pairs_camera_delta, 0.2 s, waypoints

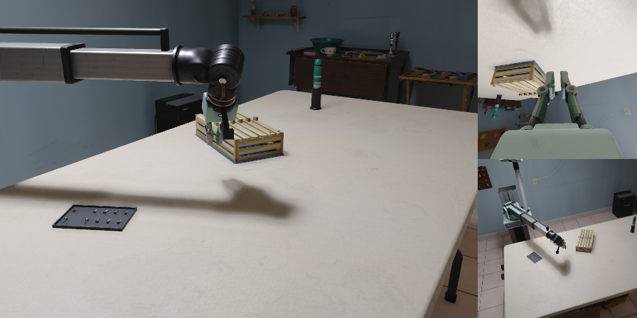R -60 -53 1108, -15 61 78, -96 10 -26, 11. Base. Camera 449, -1 -94 -35

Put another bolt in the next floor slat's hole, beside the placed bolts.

position x=-45 y=+21 z=-40 rotation rx=+2.0 ry=+2.2 rz=+1.3 | base forward=+0 left=+0 turn_left=+0.0
